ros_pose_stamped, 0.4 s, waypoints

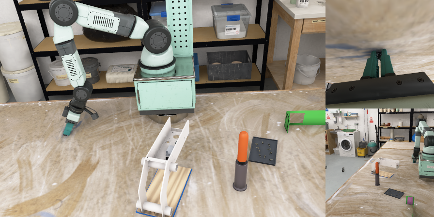R 142 -448 777, 6 -49 -87, 99 13 0, 11. Camera 1247 88 1579, -84 -8 -54, -4 100 -8
pose: {position: {x: 0.1420, y: -0.4481, z: 0.7774}, orientation: {x: 0.638, y: 0.725, z: -0.170, w: 0.193}}
gripper: {position: 0.0111}

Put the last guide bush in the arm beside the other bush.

pose: {position: {x: 0.1420, y: -0.4483, z: 0.7949}, orientation: {x: 0.638, y: 0.725, z: -0.170, w: 0.194}}
gripper: {position: 0.0005}
